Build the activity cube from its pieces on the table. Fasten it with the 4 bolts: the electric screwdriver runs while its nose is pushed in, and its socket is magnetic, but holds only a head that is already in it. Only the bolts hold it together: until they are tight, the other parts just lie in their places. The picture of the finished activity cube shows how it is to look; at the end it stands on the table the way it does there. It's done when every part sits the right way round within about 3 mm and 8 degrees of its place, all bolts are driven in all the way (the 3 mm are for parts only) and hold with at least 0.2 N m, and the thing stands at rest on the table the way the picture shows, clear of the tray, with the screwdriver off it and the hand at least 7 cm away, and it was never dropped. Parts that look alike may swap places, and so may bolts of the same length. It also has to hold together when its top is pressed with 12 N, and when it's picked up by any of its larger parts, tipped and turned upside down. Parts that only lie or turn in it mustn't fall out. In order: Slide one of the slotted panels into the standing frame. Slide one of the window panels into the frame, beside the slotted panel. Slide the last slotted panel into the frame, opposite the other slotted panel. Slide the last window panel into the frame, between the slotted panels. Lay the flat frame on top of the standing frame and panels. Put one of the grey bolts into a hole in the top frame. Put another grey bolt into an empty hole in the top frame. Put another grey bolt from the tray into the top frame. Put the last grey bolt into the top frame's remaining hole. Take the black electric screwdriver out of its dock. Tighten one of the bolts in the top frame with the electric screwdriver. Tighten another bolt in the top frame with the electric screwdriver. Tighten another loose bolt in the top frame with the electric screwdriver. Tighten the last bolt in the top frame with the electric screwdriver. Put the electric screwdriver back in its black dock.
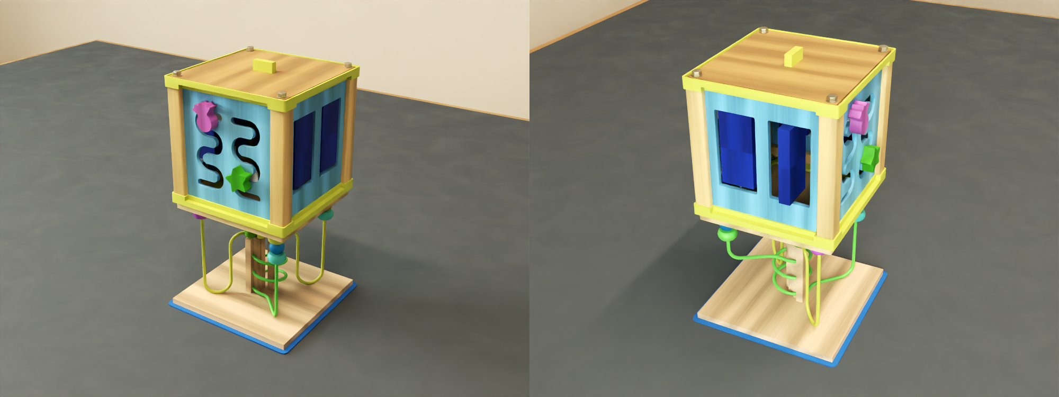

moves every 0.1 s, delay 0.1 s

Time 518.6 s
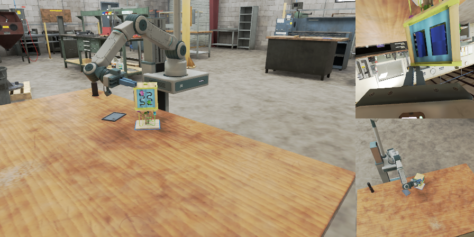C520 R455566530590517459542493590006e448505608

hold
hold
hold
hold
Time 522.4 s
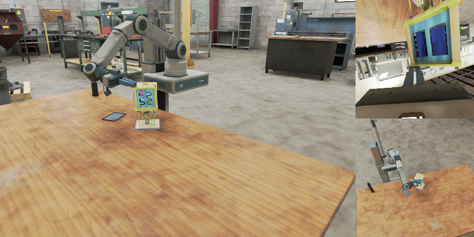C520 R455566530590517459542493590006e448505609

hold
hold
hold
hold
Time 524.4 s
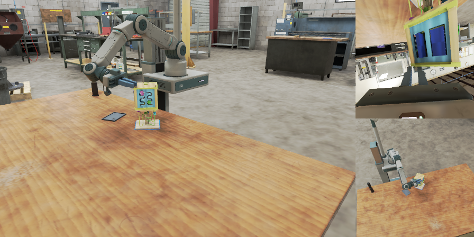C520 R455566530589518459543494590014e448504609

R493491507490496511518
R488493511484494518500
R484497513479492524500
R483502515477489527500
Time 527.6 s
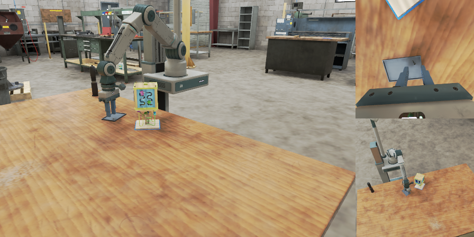C520 R417613561501600500463500407032e458493609

hold
hold
hold
hold
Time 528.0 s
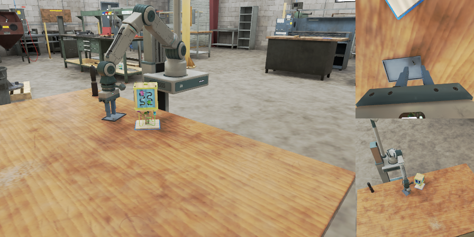C520 R417613561501600500463500407032e459494609

hold
hold
hold
hold
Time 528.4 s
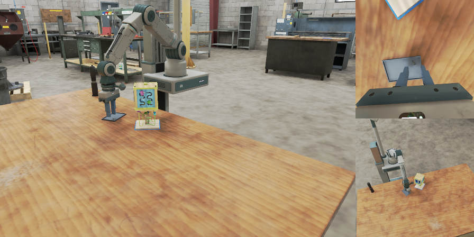C520 R417613561501600500463500407032e459493609

hold
hold
hold
hold
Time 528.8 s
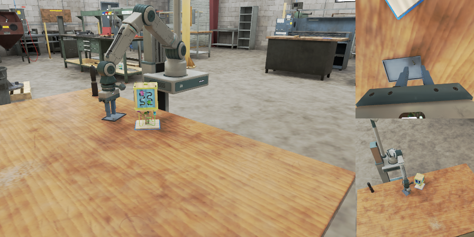C520 R417613561501600500463500407032e459493609

hold
hold
hold
hold
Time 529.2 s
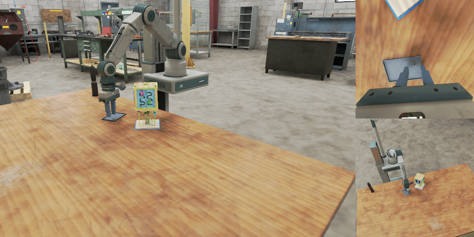C520 R417613561501600500463500407032e459493609

hold
hold
hold
hold
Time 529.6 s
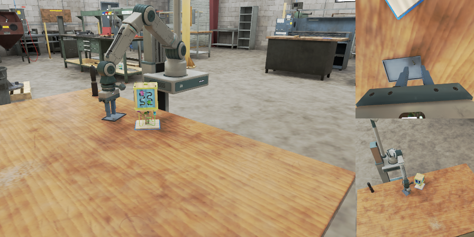C520 R417613561501600500463500407032e459493609

hold
hold
hold
hold
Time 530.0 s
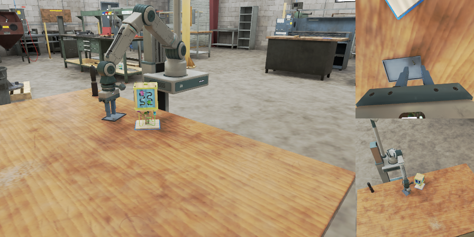C520 R417613561501600500463500407032e459493609

hold
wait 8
R500500500500500501496
R500501500
R501502501500500500496
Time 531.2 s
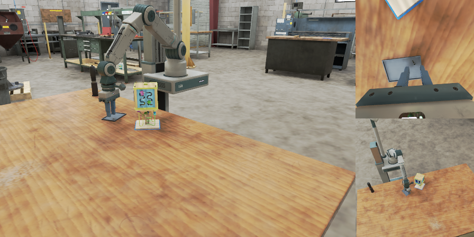C520 R417613561500600500463500407028e459493609

R500505501
R500508501500500500496
R500510500
R500509500500500500496
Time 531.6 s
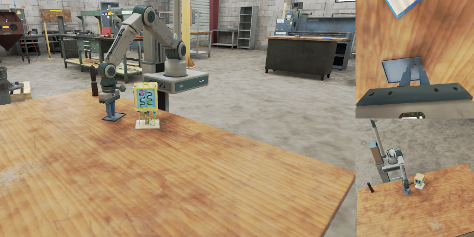C520 R417616561500600500463500407020e458495608

R499507500
R500504500500500500496
hold
hold
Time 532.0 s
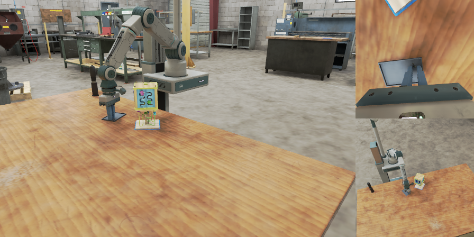C520 R417618561500600500463500407012e458496608

R500500500500500500497
hold
R500500500500500500497
hold
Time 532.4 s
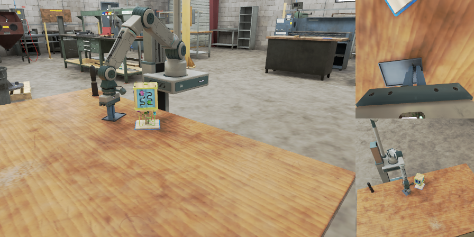C520 R417618561500600500463500407006e458496608

hold
hold
hold
R500500500500500500505
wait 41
R500498500
R500495500500501500500
R501489500501501501500
R503480501502502503500
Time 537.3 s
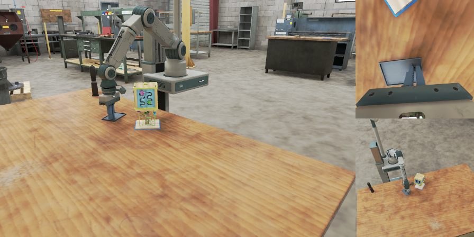C520 R417617561500600500462500408006e458496608

R507471501504504505500
R512461500506507507500
R516455499507509510500
R517452500508509512500e550480498
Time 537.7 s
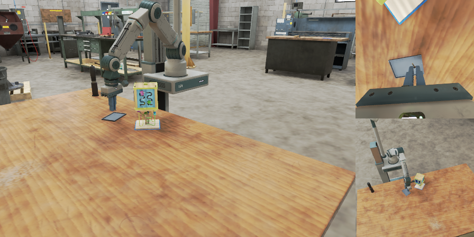C520 R420604561492600506455502411006e466489608

R518451500509510513500
R517450499509511513500
R517449498508511514500
R517449499507510514500
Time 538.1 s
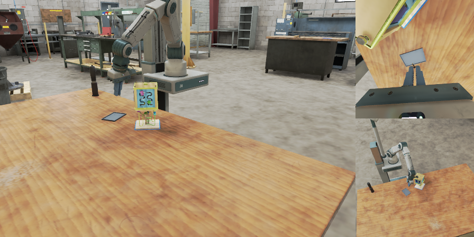C520 R427583561477595519442502418006e486482609

R520450499507510515500
R523453499507510515500
R527458498507510516500
R534466496506509516500
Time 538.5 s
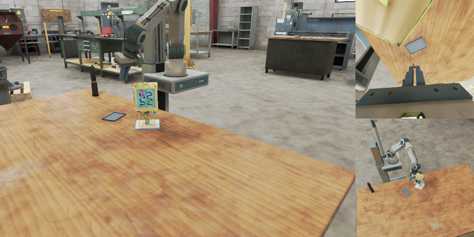C520 R437561560459585533430495428006e503478611

R541476495506509517500
R547486496506509517500
R549495497505508517500
R549503497504508516500e541525491
